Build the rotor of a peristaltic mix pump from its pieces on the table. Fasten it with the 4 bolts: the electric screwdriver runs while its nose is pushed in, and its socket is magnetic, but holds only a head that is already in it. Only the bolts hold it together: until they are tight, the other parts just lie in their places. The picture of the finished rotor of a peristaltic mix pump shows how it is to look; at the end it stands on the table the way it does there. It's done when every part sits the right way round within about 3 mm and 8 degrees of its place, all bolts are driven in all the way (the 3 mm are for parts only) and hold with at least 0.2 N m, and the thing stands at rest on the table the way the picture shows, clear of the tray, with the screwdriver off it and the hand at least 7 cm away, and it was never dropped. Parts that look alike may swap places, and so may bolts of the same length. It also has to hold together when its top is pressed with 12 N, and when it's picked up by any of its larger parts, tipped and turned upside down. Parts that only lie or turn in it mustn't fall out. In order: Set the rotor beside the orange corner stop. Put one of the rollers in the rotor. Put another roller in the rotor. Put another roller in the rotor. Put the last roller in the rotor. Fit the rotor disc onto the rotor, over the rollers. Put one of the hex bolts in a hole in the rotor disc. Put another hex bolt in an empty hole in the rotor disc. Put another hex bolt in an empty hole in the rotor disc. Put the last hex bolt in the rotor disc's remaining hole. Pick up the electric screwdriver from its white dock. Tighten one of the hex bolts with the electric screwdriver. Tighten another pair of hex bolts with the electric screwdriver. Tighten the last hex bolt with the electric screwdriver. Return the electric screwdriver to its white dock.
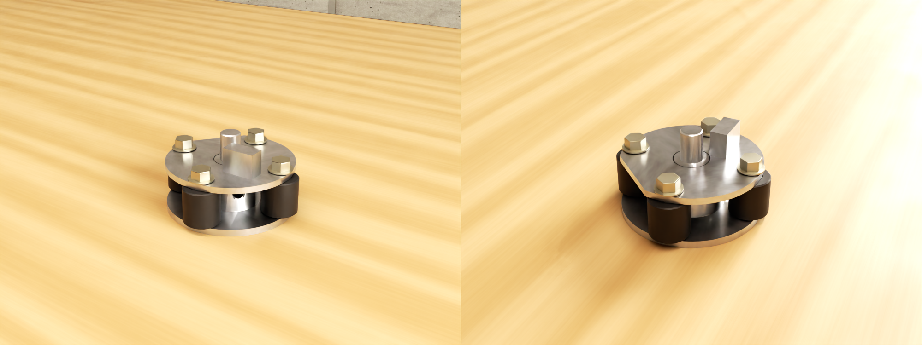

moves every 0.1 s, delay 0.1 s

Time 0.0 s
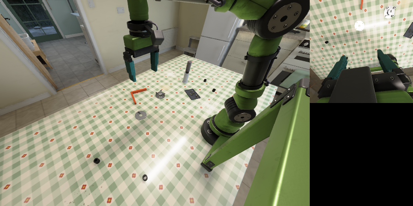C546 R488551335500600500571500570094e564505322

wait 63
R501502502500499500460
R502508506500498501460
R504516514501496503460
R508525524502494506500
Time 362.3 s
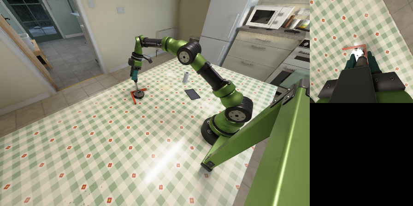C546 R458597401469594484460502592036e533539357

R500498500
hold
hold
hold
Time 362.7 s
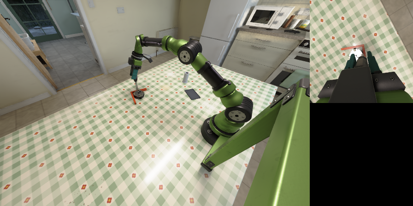C546 R458597402468594486460501592036e533538357

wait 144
R500497500
R500492500
R497490496499500499500
R493493489498501497500
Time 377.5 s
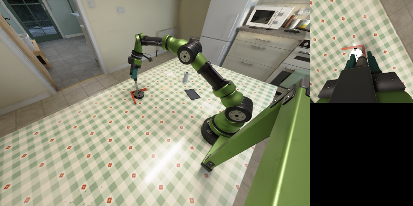C546 R458594401468594485460501592036e533539357

R489497484496501496500
R487497483495501496500
R489498486496501496500
R492499489497501497500
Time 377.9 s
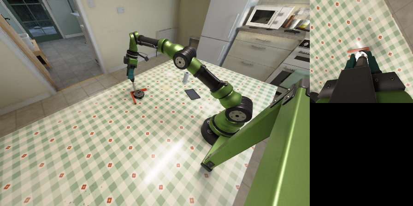C546 R453593395474595480462509592036e528546358

R495501493
R498504496499500499500
R500506498
R501505499
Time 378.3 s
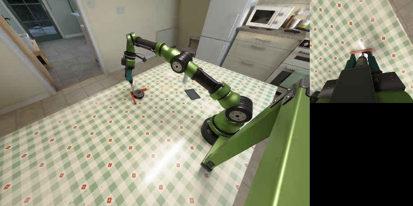C546 R452595393476595479463511592036e527549358

R501504499
R501504499
R501505500
R501506499
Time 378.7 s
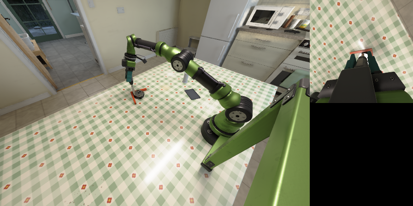C546 R452596392476595479463511592036e527547357

R501506499
R501507499
R502506498501500501500
R505505494505499505500
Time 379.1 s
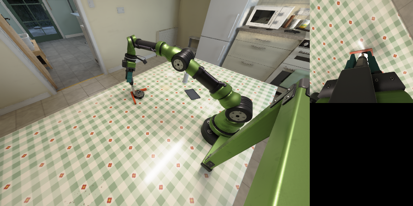C546 R453597392475595480462510592036e528544356

R507505491508498508500
R507502492507498506500
R503503496503499503500
hold
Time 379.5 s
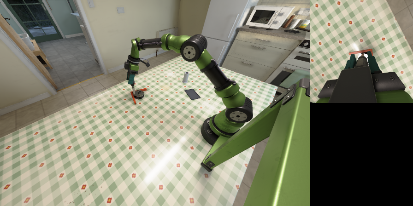C546 R455597389467594487460498592036e534531349

hold
R500503500
hold
hold
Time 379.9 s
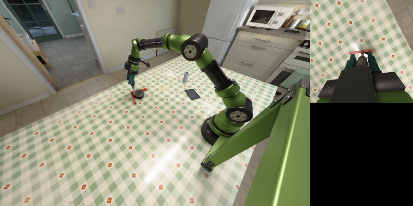C546 R455597389467594488460498592036e534531349

hold
R499501502
R498499505
R496499509
R495499513
R496500516
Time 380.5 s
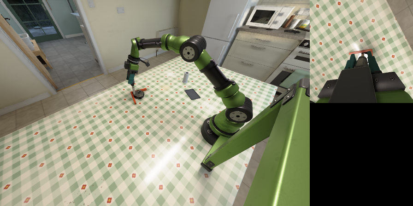C546 R454597390468594485460502592036e533535352

R498500519
R501500521
R504500522
R508501520
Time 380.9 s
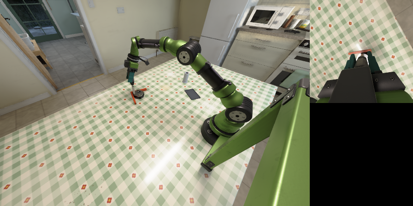C546 R454597395468593482460504592037e532538355

R511501511504500500490
R510501508503500499490
R508503506502500499464
hold
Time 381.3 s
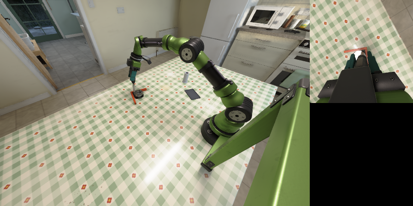C546 R457597398466593485460500592037e535535355

R504504504
R504505504
R504506504
R503506504
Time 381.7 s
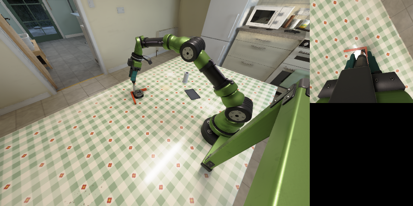C546 R457597398465592485460500592037e535535355

R503506505
R503506504
R503506504502501498500
R503506504
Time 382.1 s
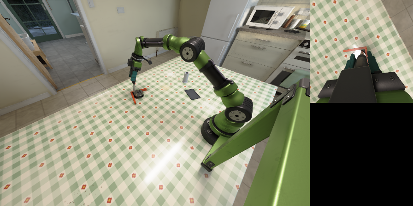C546 R457597398465593485459500591037e535535355

R503506504
R502506504
R502506504
hold
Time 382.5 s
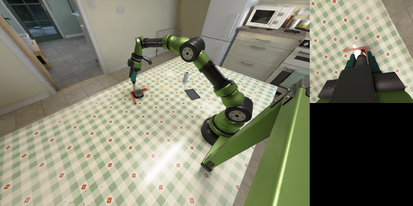C546 R457598398466593485459500591037e535535355

R502506504
R502506504
hold
R503506504
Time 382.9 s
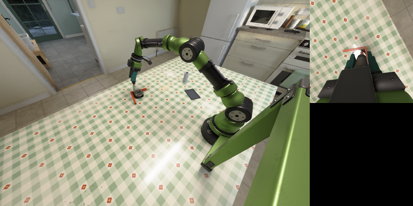C546 R457598398466593485459500591037e534535355

R503507504
hold
hold
R503506504
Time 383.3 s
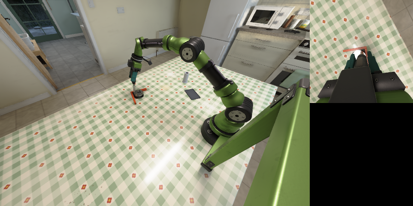C546 R457598398466593485460499591037e535535355

R503507503
hold
hold
R503506504
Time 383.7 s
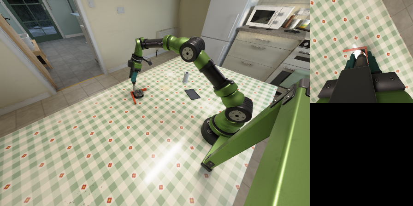C546 R457599398466593486460499591037e535535355

hold
hold
hold
hold
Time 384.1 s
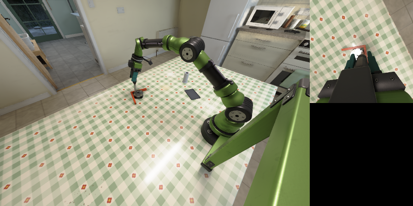C546 R458599399467594488460498592037e535535355

hold
hold
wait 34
R497503499500500498500
R494501498502500494500
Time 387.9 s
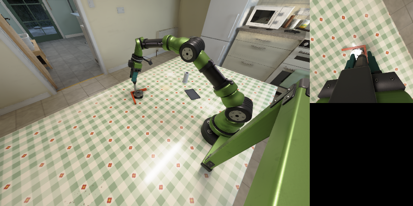C546 R458599399468594488460498592037e534536355

R499501499502500494500
R507501502
R510502503
R507504503
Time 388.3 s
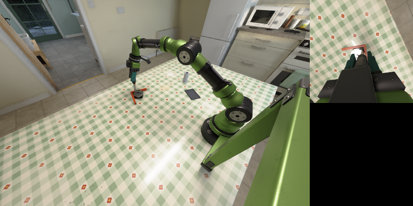C546 R458598399472596489460498592036e533536354

R504506502
R503506502
R503506501
hold
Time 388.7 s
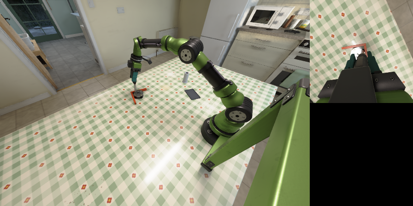C546 R460599399474596490459499591036e533536354

R498505499
R498504499
hold
hold
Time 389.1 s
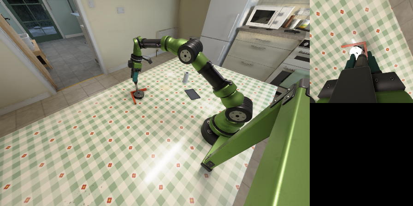C546 R460599399475596490460499592037e533536354

hold
hold
hold
hold
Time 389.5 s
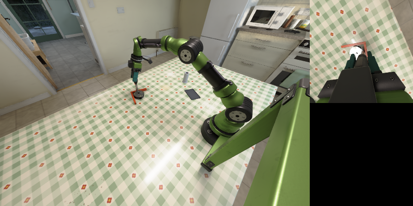C546 R460599399475596490460499592037e533536354

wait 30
R498504500
R498502500499500500500
R497500502499500499500
R497500504
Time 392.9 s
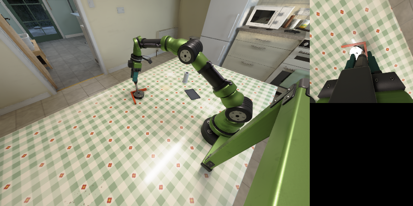C546 R460599399475596490460499592037e532538355

R498501506499501500500
R498501505
R498500504
hold
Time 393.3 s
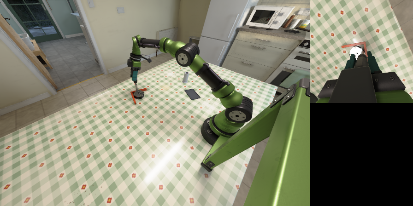C546 R459599400477596488461502592037e531541356

R499500504
R499499505
R498498505
R499497504
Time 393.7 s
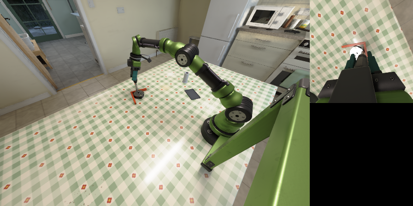C546 R459599401477596487461503592037e531542357

R499496504
R499495504
hold
R499494504
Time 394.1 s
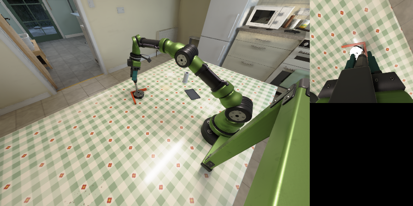C546 R459599401477596487461503592037e531542357

R499493505
R499493505
hold
hold
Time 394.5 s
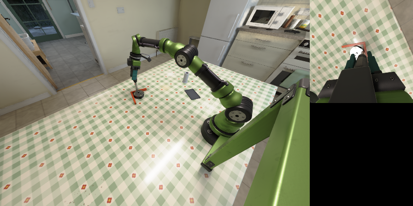C546 R459597401477596487461503592037e531542358

hold
hold
hold
hold
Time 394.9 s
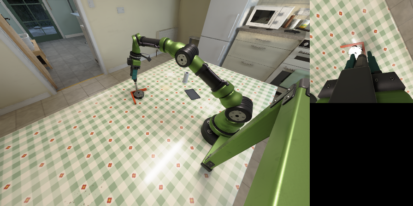C546 R459597402476596489461501592037e531541357

hold
hold
hold
hold
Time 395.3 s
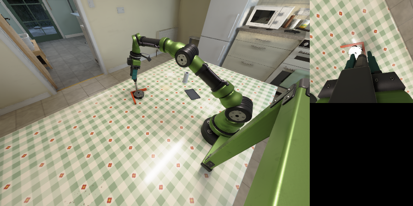C546 R459597402476596489461501592037e531541357

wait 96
R500498500
R500494499
R499491497
R497490488
R496492480500500501500
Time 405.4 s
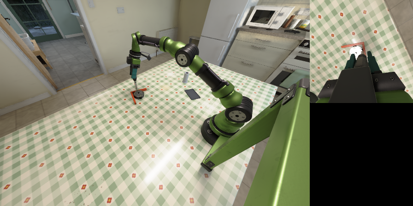C546 R458594400476596489461501592037e531540356

R496495476501499501500
R496497476
R497497482
R499498489
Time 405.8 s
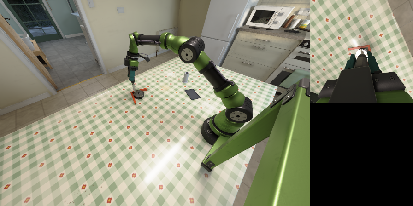C546 R457593390475596490460499592037e533533349

R500502494
R501506498500500501500
R500506500
R500504501
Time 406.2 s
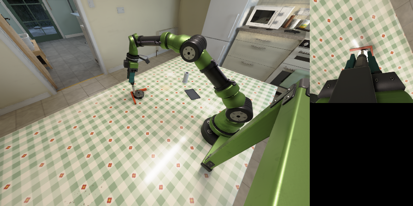C546 R457595389474596490460499592037e533531348

R500504500
R500505500
R500505500
R500507500
